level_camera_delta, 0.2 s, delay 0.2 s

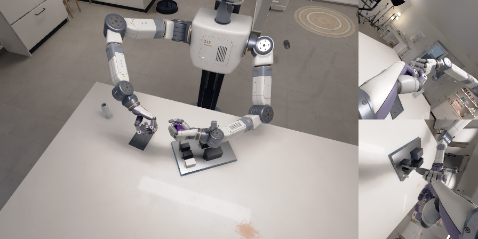R -130 795 450, 0 59 -81, 97 21 16, 4, tips 17 33 107, 18 61 108, 6 44 74, -10 40 66, -21 39 59. L -27 773 521, -69 -7 72, 72 10 69, 0, tips 42 -65 100, 20 -38 74, 5 -38 74, -10 -36 73, -25 -39 72. Base. Camera 1784, 2 83 56, 100 -2 0

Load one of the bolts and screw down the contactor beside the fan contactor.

R499498499501501501501t500500500i500500500m500501500r500500500l500500500 L500505500499500499500t493500501i500496478m501497477r500494473l502499473 B500500500
